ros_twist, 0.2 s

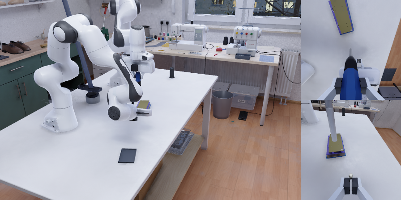R 478 -198 867, -1 92 -39, 100 4 7, 3. L 440 -118 1047, -1 -2 -100, 100 0 -1, 28. Camera 1158 -1452 1587, -40 82 -42, 91 42 -2

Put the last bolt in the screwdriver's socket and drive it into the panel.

right_twist: {linear: {x: -0.094, y: 0.163, z: -0.008}, angular: {x: 0.68, y: 0.17, z: -0.08}}
right_gripper: {position: 0.006}
left_twist: {linear: {x: 0.000, y: 0.000, z: -0.009}, angular: {x: 0.00, y: 0.00, z: 0.00}}
left_gripper: {position: 0.000}
